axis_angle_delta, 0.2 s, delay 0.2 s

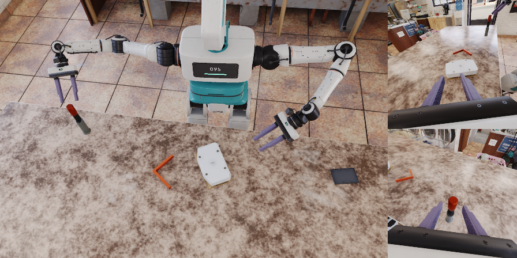R 227 -738 1008, 70 17 -69, 23 -97 0, 62. L 392 214 965, 35 -77 -53, -91 -42 0, 49. Base. Camera 1091 85 2176, -53 -12 -84, -11 99 -7

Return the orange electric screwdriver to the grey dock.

right position: -0.1 -0.1 0.1
left position: 0.0 0.0 0.0; rotation: 0.81 0.05 0.58 0.1
base: 0.0 0.0 0.0
